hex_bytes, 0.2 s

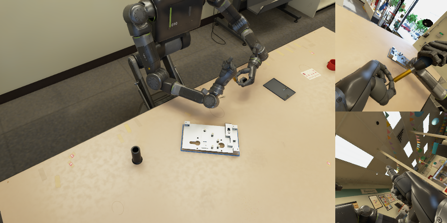R 269 796 1001, -8 -47 88, 81 -54 -22, 0, tips 67 94 79, 22 36 73, 5 31 69, -11 27 64, -28 39 74. L 350 967 1005, -90 35 -25, -32 -14 94, 0, tips 18 -38 106, 19 -52 108, 6 -43 69, -10 -41 61, -21 -40 55. Base. Camera 1057, 0 77 64, 100 0 0

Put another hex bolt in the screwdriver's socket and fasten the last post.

800800800800800800FFF8008008008008008008008008008008008008008008008068048056CC80F7BEFFB800800800800800800800800800800800800800800800800800800
